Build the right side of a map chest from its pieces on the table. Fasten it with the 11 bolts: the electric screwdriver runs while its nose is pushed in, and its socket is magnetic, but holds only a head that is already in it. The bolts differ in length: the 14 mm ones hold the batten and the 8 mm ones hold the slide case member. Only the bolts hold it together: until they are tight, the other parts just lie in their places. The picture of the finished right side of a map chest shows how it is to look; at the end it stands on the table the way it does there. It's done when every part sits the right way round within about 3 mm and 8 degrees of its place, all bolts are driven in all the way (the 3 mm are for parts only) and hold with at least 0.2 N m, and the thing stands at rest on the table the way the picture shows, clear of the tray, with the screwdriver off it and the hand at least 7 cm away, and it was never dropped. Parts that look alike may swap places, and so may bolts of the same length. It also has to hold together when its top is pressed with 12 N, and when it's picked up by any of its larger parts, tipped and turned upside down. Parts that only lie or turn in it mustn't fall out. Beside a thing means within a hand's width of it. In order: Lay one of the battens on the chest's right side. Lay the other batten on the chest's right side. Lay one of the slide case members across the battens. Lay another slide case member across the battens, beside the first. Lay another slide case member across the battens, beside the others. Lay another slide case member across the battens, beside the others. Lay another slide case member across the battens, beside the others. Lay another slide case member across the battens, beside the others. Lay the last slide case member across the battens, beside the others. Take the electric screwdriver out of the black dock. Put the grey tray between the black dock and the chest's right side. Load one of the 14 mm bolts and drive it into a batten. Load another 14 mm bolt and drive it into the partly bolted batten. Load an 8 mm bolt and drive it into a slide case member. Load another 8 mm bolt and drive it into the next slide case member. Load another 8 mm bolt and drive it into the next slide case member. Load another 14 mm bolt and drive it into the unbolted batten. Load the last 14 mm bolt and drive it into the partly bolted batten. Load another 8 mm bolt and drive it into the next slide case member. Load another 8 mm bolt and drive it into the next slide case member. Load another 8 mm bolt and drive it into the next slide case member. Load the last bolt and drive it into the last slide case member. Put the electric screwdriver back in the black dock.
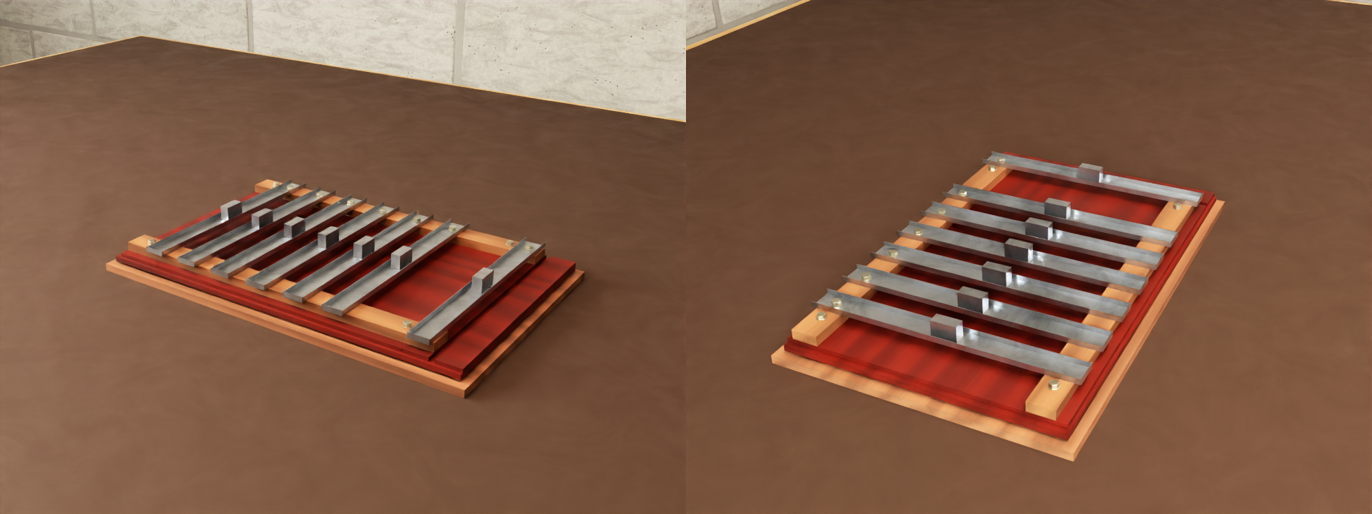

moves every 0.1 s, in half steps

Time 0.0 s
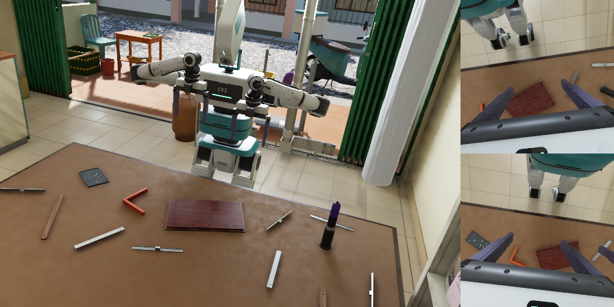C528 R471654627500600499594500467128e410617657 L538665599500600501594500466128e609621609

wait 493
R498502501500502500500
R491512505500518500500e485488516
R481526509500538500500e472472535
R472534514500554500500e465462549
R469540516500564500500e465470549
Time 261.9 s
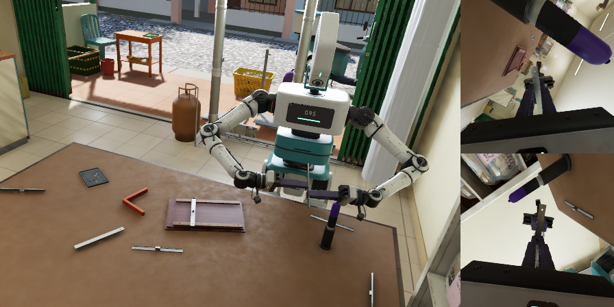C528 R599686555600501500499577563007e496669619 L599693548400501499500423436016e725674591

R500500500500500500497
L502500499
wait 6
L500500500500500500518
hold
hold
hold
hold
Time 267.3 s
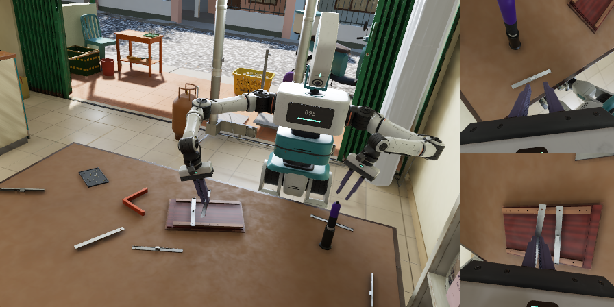C528 R495716554527596500404527508007e484642628 L640700560473596499429481567034e730648584

R395524495494482539500 L527502513491540463500
R404522496497484537500 L525502510494536466500
R419518499498486531500 L521502509498530470500
R441512499498488523500 L515500505500522479500
R469506501501494513500 L508500503501512489500
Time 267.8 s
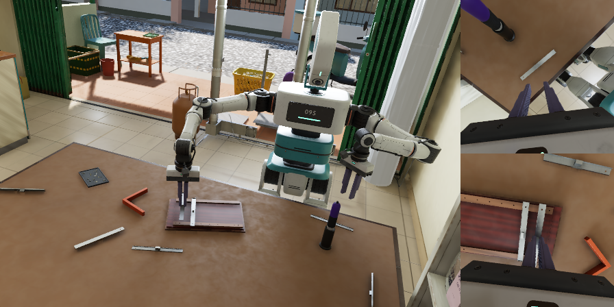C528 R473721554500600500400500494007e484640627 L646700562499600499448500585034e719647574

hold
R500500500
hold
hold
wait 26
R493506498
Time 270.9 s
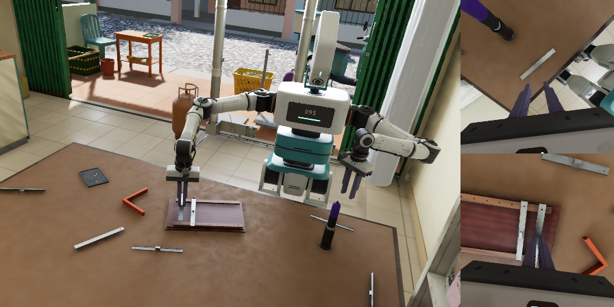C528 R473721554499600500400499494007e485640626 L646700562500600500448500586034e718647573

R485512497
R479516500499500498500
R476520500
R484520500
R496518498
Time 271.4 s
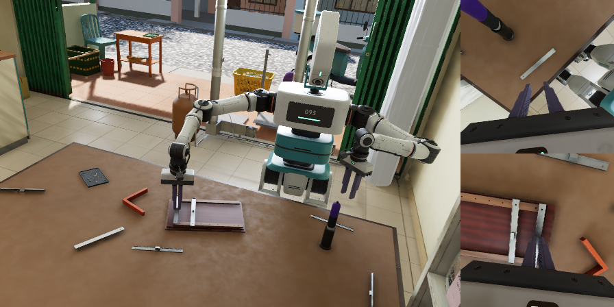C528 R468726553500600500400500494007e486643625 L646700562500600500448500586034e718647573

R499512498
R500508500
R500504500502500499500
hold
hold
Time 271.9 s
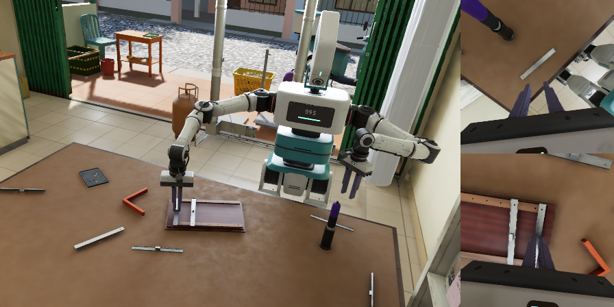C528 R468727553501600500400501494007e486644624 L646700562500600500448500586034e718647573

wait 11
R500500500
R500498500
hold
R502498499500498500500
R502500499
R500504500
R500506500
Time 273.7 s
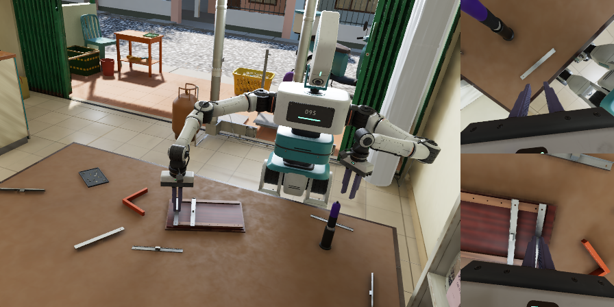C528 R468727553501600500400501493007e486644624 L646700562500600500448500586034e718647573

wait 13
R500504500500500500508
R500502500
hold
R500500500
hold
hold
hold
hold
hold
hold
hold
hold
hold
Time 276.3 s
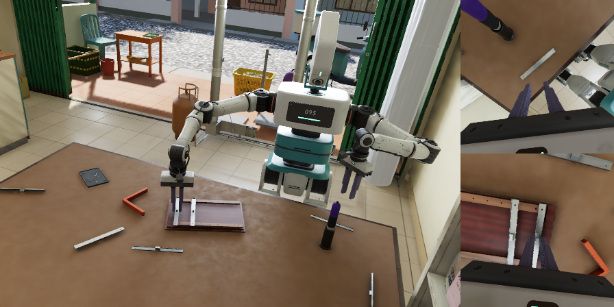C528 R468727553501600500400501493015e486644624 L646700562500600500448500586034e718647573

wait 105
R500496500
R500488500
R500472500
R503454500
R523448502500500500514
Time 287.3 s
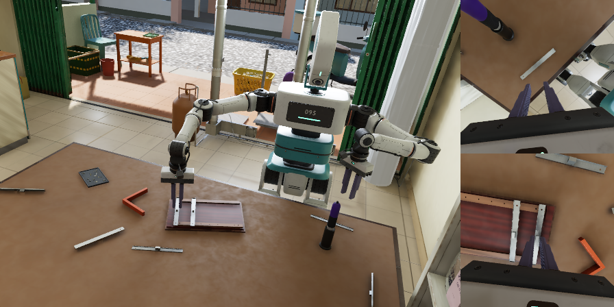C528 R468721553501600500400501493015e485641625 L646700562500600500448500586034e718647573

R554456501
R576470503500500500530
R586482502
R586490502502500499538
R584492502
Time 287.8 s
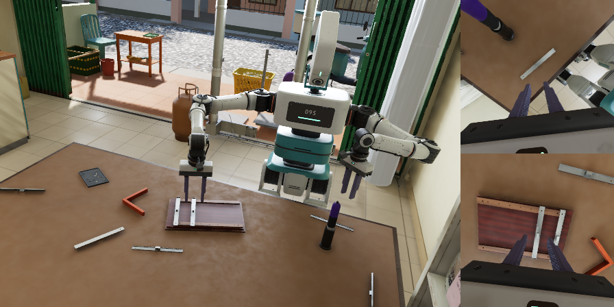C528 R488714553500600500400500493058e484637628 L646700562500600500448500586034e718647573

R572492501502500499508
R555492502
R537494503
R517498501
Re500492500
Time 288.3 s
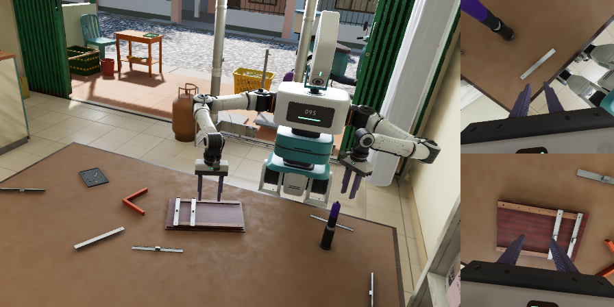C528 R501712554500600500400500494066e484637626 L646700562500600500448500586034e718647573

hold
hold
hold
R500500497 L503498500 B500500504
R509498489500498500500 L510498502500498500500 B500500516
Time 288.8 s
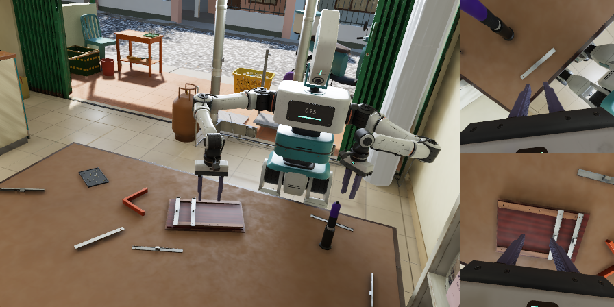C528 R501712553501600501400501493066e485636626 L646700562500600500448500585034e719646574

R527498474500494500500 L523500509500494500500 B500500533
R546500458498488501500 L539502514500488500500 B500500549
R553500454498486501500 L543500516500486500500 B500500559
R548500464500490500500 L534500518500490500500 B500500564
R534500478500494500500 L522500516500494500500 B500500565
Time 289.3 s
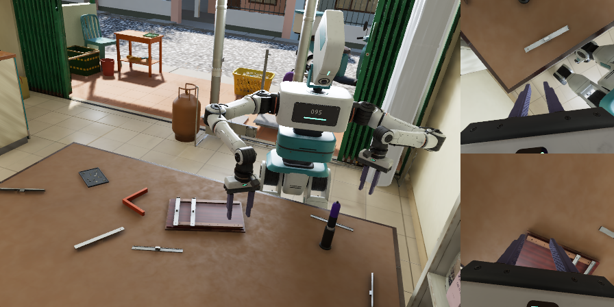C528 R535712526501600501406501466066e502636593 L672700574500600500427501568034e740645603

L509500508500496500500 B500500560
R494500502 L497500497500500500500 B500500549
R471500512500504500500 L483500486500506500500 B500500535
R449500521500510500500 L472500477500510500500 B500500518
R436500527499514498500 L467500471502512499500
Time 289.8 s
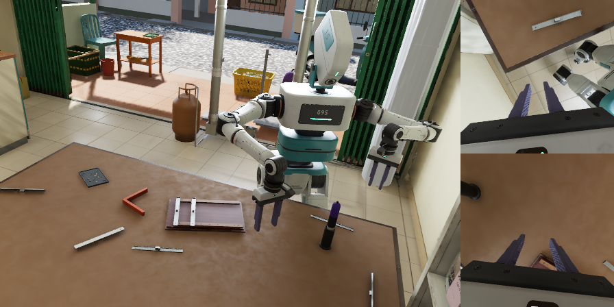C528 R555712517500600501412500453066e512636577 L683700583500600499418500557034e746645622

R440500526499512498500 L468498472502512499500
R459500520500508500500 L476498481500508500500
R482500510 L489500491
R495500504
R497500503 L499500498500502500500
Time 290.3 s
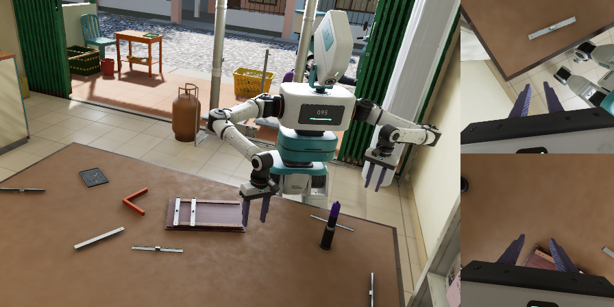C528 R545712521500600500409500459066e504636583 L678700579500600500422500562034e742646614

R497500500500502500500
hold
hold
R501500502
R500500500
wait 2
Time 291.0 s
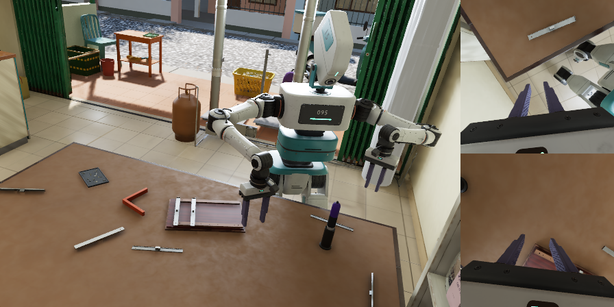C528 R545712521500600500408500460066e504636584 L678700578500600500422500563034e742646614

hold
hold
R511502504500498500500
R539504517500492500500
R567506529500484500500
R587508539500480500500
